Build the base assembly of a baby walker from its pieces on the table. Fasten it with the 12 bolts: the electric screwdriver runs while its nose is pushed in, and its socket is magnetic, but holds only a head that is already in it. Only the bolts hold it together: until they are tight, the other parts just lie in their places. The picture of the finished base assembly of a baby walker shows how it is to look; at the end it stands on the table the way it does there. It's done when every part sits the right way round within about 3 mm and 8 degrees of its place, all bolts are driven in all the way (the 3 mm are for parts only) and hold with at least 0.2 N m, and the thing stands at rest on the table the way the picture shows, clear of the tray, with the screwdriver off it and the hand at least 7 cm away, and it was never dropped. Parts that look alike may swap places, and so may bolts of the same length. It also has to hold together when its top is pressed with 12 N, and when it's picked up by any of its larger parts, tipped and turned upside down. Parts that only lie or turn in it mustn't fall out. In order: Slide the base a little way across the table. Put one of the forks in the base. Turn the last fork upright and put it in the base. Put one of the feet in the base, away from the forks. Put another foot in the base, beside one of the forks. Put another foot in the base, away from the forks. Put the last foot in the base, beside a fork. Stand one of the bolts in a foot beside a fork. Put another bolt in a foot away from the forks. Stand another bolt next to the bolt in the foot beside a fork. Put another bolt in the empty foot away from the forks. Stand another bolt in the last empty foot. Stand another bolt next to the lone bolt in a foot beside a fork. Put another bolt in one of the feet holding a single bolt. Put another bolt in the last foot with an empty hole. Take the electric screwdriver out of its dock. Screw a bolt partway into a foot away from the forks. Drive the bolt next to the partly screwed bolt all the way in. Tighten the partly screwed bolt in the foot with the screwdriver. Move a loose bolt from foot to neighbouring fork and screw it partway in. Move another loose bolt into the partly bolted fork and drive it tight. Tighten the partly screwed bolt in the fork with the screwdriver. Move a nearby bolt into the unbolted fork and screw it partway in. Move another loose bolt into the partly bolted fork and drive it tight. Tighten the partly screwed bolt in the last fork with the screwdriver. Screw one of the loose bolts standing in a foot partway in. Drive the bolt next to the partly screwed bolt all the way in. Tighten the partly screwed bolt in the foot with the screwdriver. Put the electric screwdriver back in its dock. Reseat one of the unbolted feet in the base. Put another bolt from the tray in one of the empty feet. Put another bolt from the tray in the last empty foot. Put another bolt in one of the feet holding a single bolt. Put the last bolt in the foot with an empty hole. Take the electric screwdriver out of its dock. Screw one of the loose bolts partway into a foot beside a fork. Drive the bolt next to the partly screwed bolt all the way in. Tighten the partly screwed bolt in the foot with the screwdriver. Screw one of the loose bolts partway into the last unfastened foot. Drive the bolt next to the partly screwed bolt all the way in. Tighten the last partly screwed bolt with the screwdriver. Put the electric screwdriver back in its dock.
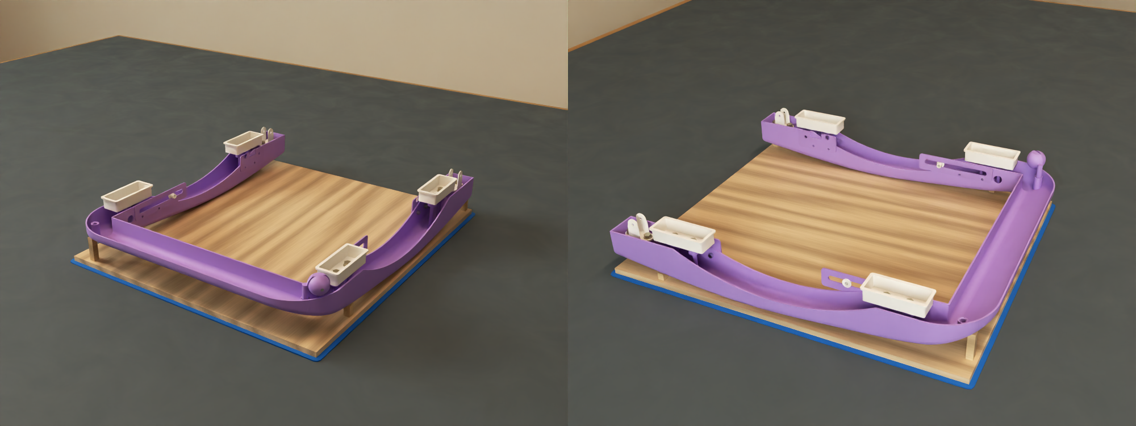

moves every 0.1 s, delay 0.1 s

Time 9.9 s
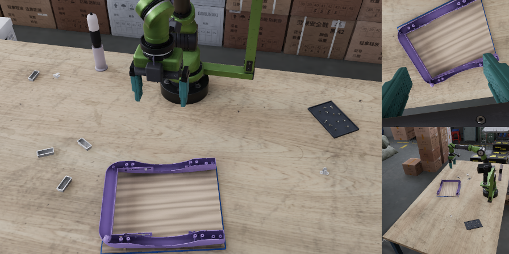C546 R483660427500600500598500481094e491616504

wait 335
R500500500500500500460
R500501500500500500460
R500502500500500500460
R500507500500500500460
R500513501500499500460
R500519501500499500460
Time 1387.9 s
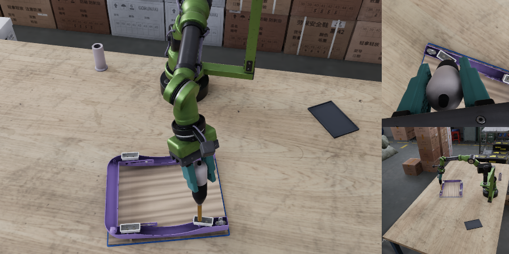C546 R506689390519595475418501443037e503630481

R500500500
hold
hold
hold
hold
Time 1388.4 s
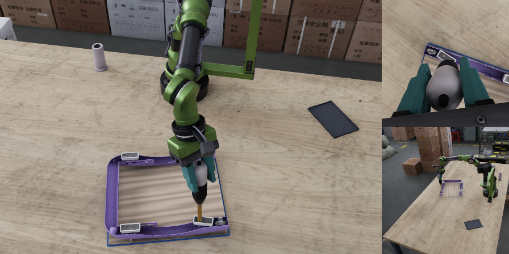C546 R506689390519595475418501443037e503630481

hold
hold
hold
hold
hold
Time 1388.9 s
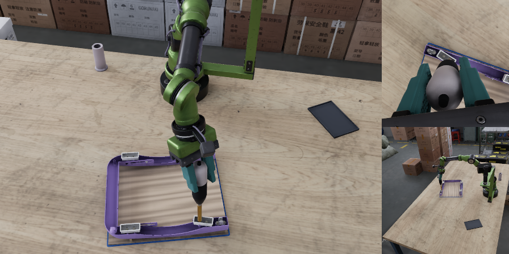C546 R506689390519595475418501443037e503630481

hold
hold
hold
hold
hold
hold
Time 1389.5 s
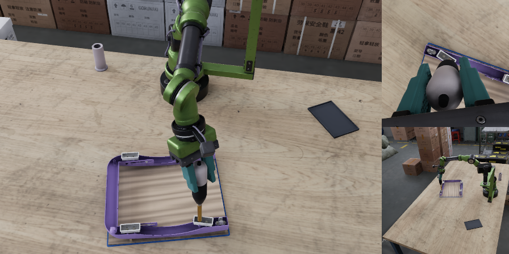C546 R506689390519595475418501443037e503630481

hold
hold
hold
hold
hold
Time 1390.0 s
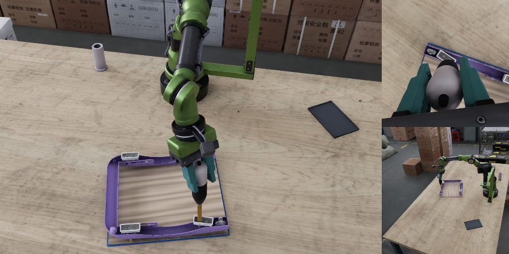C546 R506689390519595475418501443037e503630481

hold
hold
hold
hold
hold
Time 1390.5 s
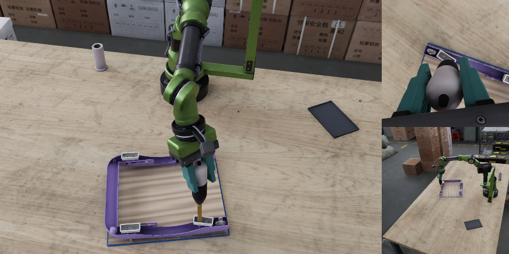C546 R506689390519595475418501443037e503630481

hold
hold
hold
hold
R501500500
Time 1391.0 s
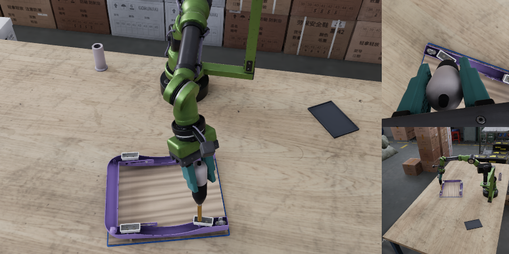C546 R506689390519595475418501443037e503630481

hold
hold
hold
hold
hold
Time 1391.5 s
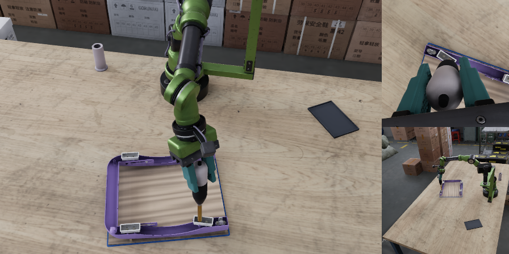C546 R506689390519595475418501443037e503630481

hold
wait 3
R500501500
hold
R500500500
hold
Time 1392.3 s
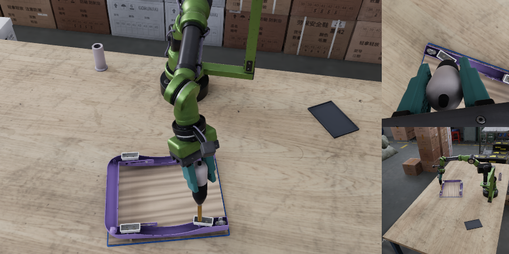C546 R506689390519595475418501443037e503630482

hold
hold
R500499500
hold
hold
hold
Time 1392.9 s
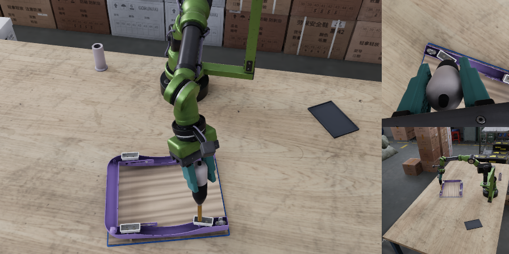C546 R506689390519595475418501443037e503630482

hold
hold
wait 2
R500500500
hold
hold
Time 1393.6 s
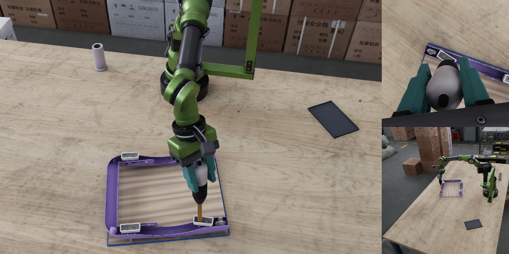C546 R506689390519595475418501443037e503630481

hold
hold
R500500499
R500500498
hold
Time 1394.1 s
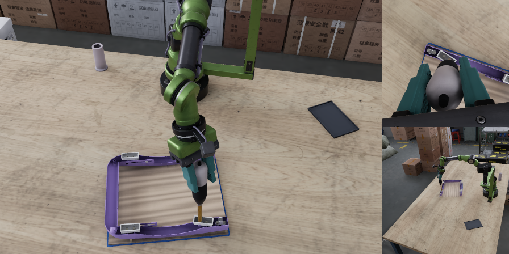C546 R506689389519595475418501443037e503630481

hold
R500500499
hold
hold
R500501499
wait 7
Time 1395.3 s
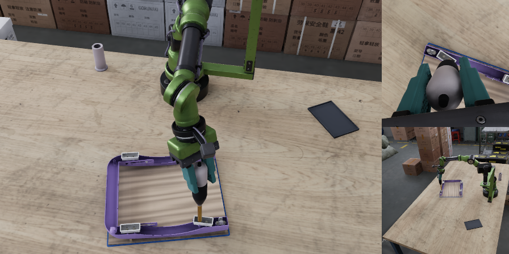C546 R506689389519595475418501443037e503631481

R500500499
hold
hold
hold
R500499499
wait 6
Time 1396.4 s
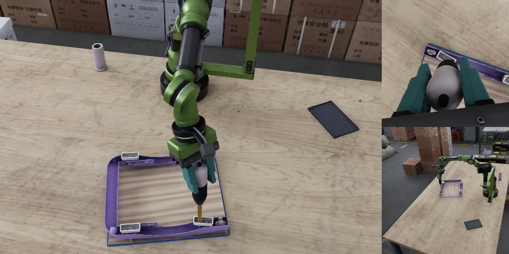C546 R506689389519595475418501443037e503631481

hold
hold
R500499500
hold
R500500501
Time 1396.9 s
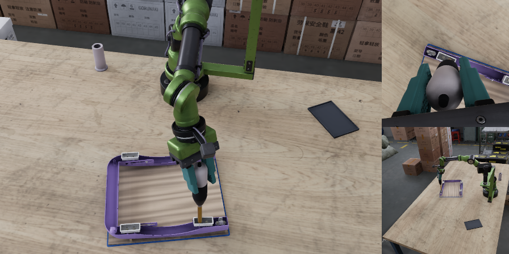C546 R506689389519595475418501443037e503631481

hold
hold
hold
hold
hold
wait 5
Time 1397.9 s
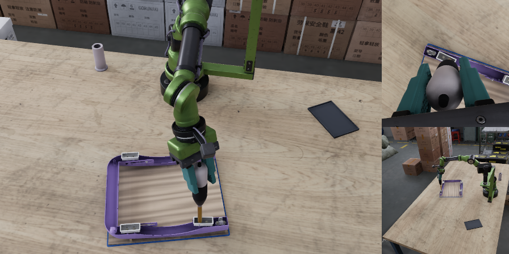C546 R506690389519595475418501443037e503631481

hold
hold
hold
hold
hold
hold
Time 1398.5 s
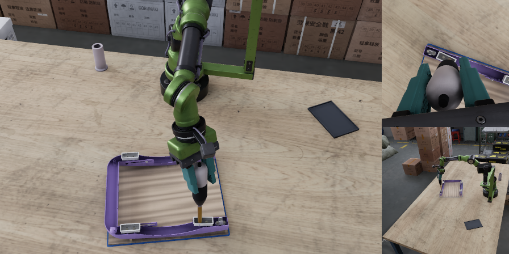C546 R506690389519595475418501443037e503631481

hold
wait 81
R500500500
hold
hold
hold
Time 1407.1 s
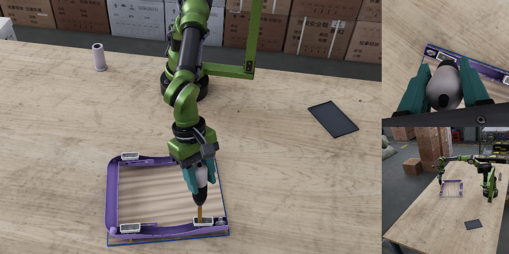C546 R506690389519595475418501443037e503631481

R500500500
hold
R500501500
hold
hold
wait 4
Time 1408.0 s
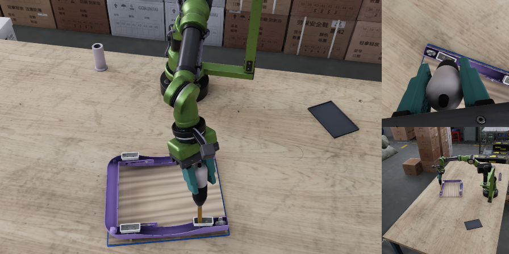C546 R506690389519595475418501443037e503631481

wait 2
R500501499
R500501498
R499501497
R499501497
R499501497
R500500498
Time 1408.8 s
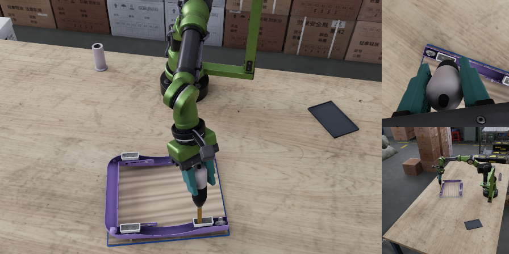C546 R506690388519595475418501443037e503632480

R500500499
R500500500
R501500501
hold
hold
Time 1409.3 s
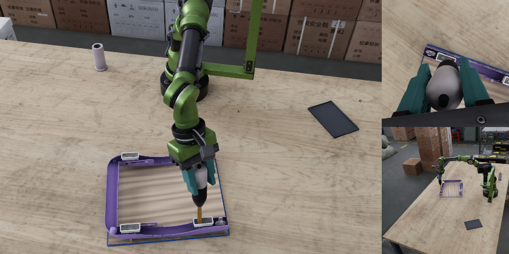C546 R506690388519595475418501443037e503631480

R500500500
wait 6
R500501500
hold
R500502500
R500504500
R500504500
R500505500
R500505500
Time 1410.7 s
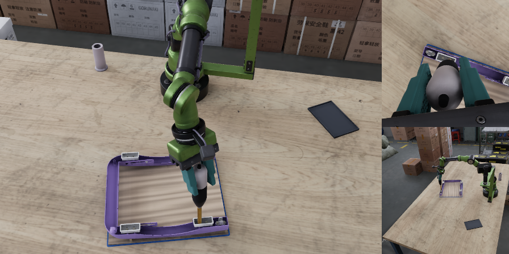C546 R506691389519595475418501443037e503631480

R500506500
R500506500
R500506500
hold
hold
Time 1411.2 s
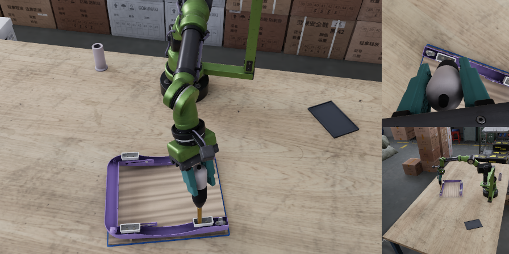C546 R506691389519595474418501443037e503631480

hold
hold
hold
hold
hold
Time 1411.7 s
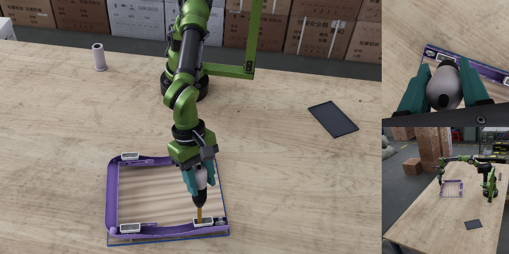C546 R506691389519595474418501443037e503631480

hold
hold
hold
hold
hold
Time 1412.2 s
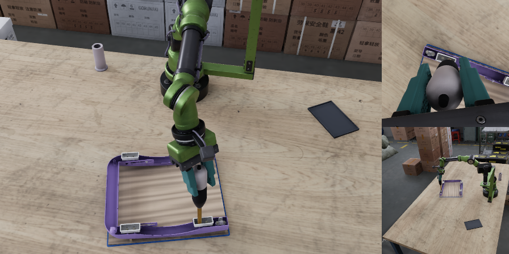C546 R506691389519595474418501443037e503631480

hold
hold
hold
hold
hold
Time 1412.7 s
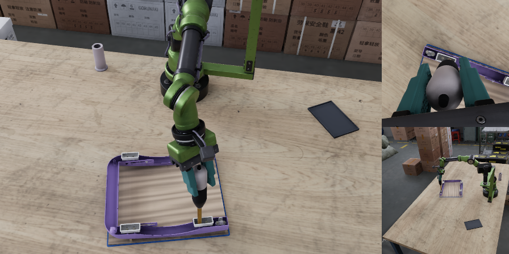C546 R506691389519595474418501443037e503631480

hold
hold
hold
hold
hold
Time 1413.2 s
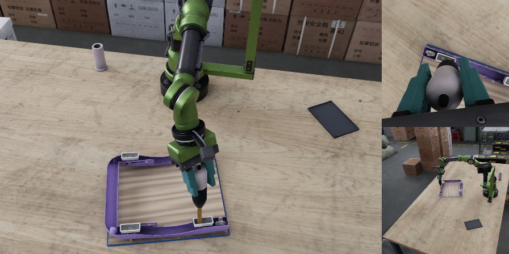C546 R506692389519595474418501443037e503631480

hold
hold
hold
hold
hold
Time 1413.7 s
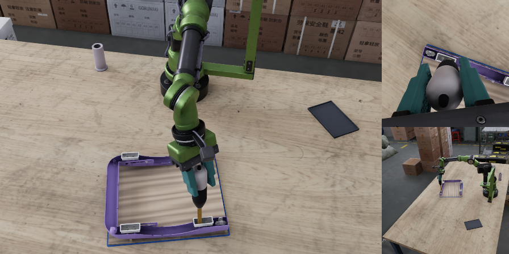C546 R506692389519595474418501442037e503631480

hold
hold
hold
Re505501500
hold
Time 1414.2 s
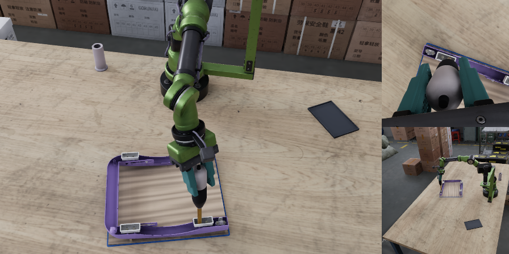C546 R506692389519595475418501443036e503631480

R501502499
R500500499
R500497499
R500494499
R500494499
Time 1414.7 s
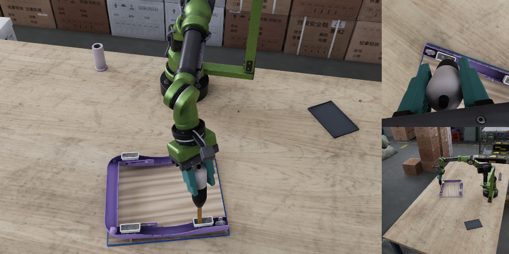C546 R506691389518595475418501443036e504632480

R501493499
R502493499
R504497500
R507498501
R509499501
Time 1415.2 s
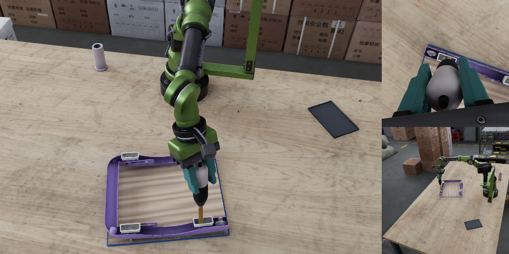C546 R507689389519595475418501443036e504631480

R508499501
R506499501
R503499501
R501499500
hold
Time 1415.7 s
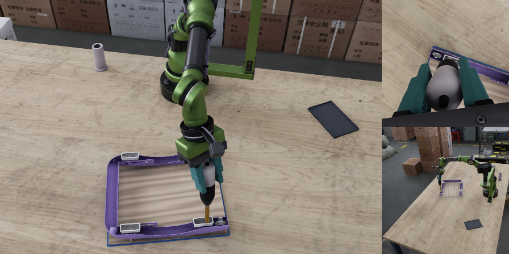C546 R510689389519595475418501443036e506631481

hold
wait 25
R498499501
hold
R499498501501500500500
hold
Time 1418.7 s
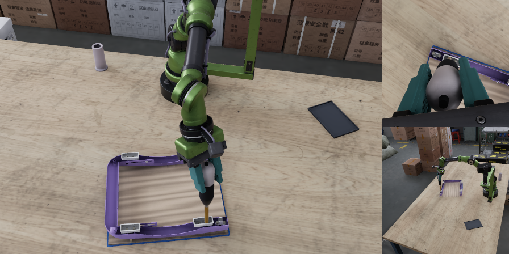C546 R510689389519595475418501443036e506631481

R499499500
hold
R500499500
hold
R501499499
R501499499501500501500
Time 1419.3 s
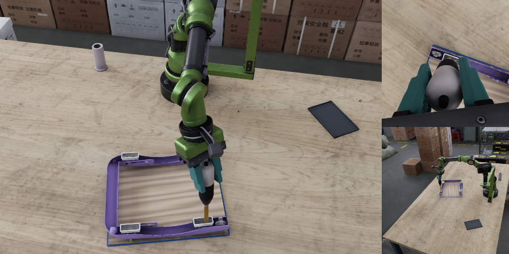C546 R510689389519595476418501443036e505631481

R501500499
hold
hold
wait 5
R500500500
R500501500
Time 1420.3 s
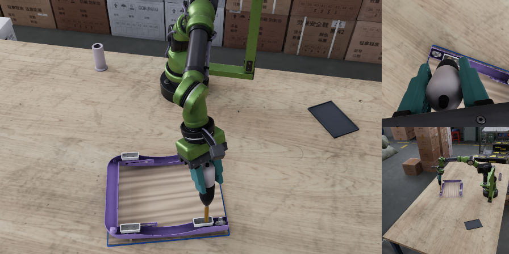C546 R510689389518595476418501443036e506632480

R500502500
R500502500
R500503500
R500505501
R500505501
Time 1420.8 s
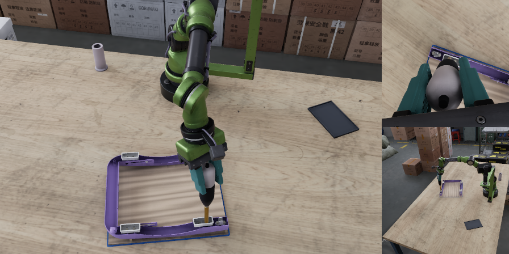C546 R510690389518595476418501443036e506632480

R500505500
R500506500
R500507500
R500507499
hold
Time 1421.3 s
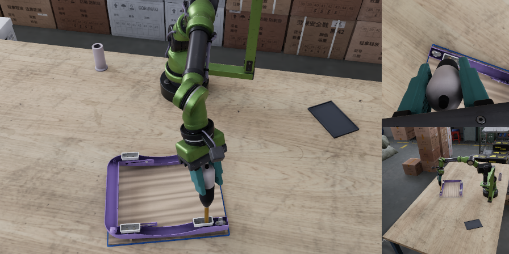C546 R510691389518596477418502443036e506632480

hold
hold
hold
hold
hold
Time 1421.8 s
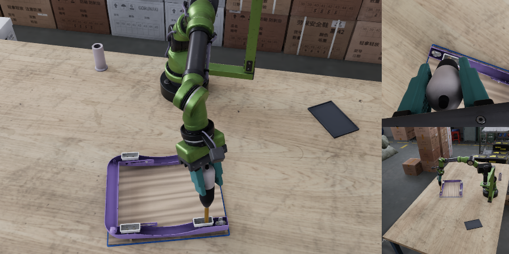C546 R510691389518596477418502443036e506632480

hold
hold
hold
hold
hold
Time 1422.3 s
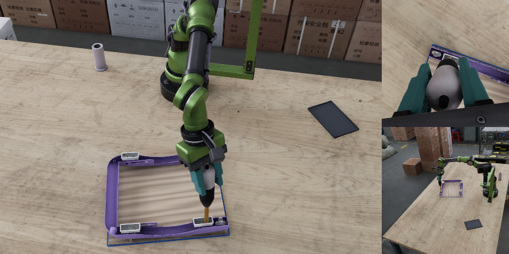C546 R510691389518596477418501443036e506632480

hold
hold
hold
hold
hold
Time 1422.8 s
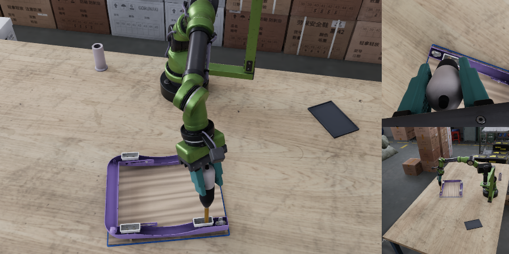C546 R510691389518596477418501443036e506632480

hold
hold
hold
hold
hold
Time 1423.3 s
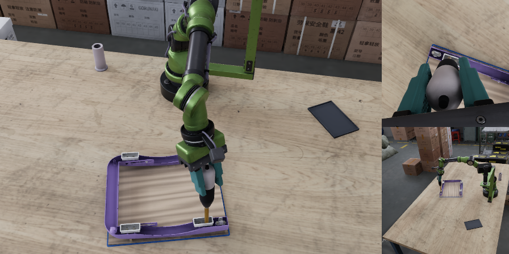C546 R510691389518596477418501443036e506632480

hold
hold
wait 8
R500503500
R500501500
R500495500
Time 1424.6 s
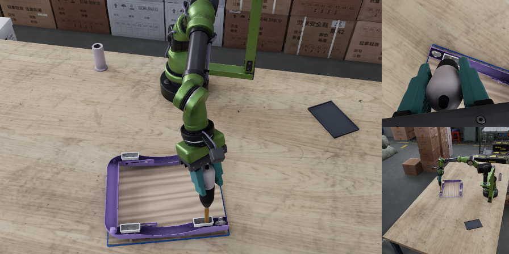C546 R510691389518596477418501443036e506632480

R498485500
R494474501499501500500
R486465504500503500500
R478462507500505500500
R469462510500507500500
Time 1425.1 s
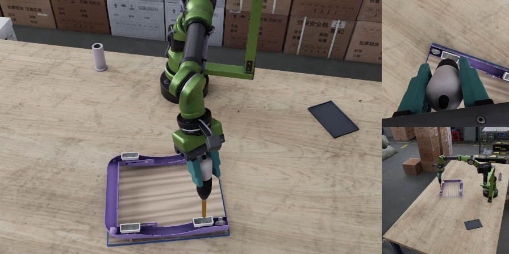C546 R507682390518596476417501444036e504631481

R463462514500508500500
R460463517500508500500
R460466518500508500500
R460474519500509500500
R461483521500509501500
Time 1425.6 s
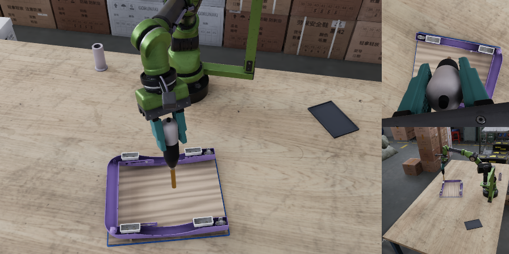C546 R488662398514595474410501457036e497625486

R461491523500509501500
R462496524500508500500
R463498525500508500500
R464498526500509500500
R465498527500509500500
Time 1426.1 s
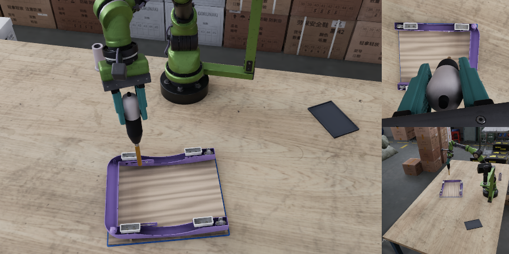C546 R467658410509595471404501472036e493619496

R466499528500509500500
R467499530501509500500
R469499531501508500500
R469499532500508500500
R470499533500509500500
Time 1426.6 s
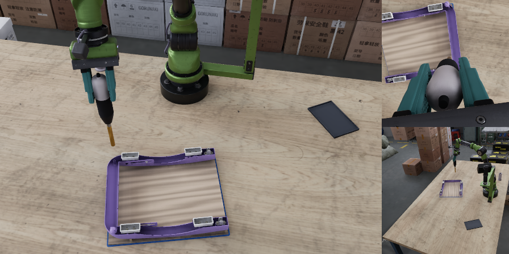C546 R449657426505595471401501488036e490615506

R471498534500509500500
R472498534500509501500
R473499535501509501500
R476500536501508500500
R477499537500508500500
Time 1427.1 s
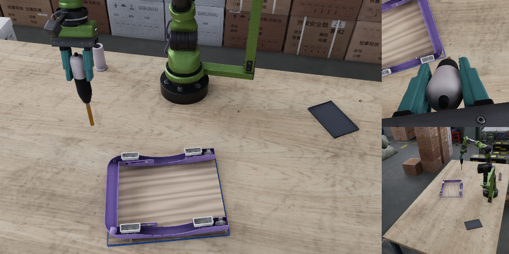C546 R433657445499595470400500505036e488612516

R477499537500509500500
R478499538500509500500
R479498539500509500500
R481498540500509500500
R483499541501508500500
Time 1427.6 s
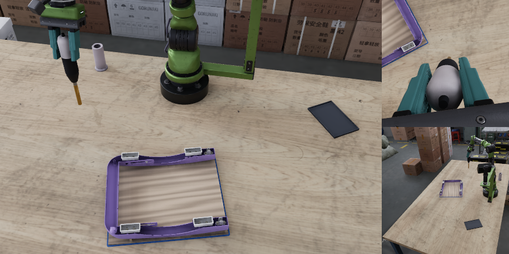C546 R421657465494595470402501521036e488610526

R484500542501508500500
R485500542500509500500
R487500543500509500500
R489499542500509500500
R490499543500509500500
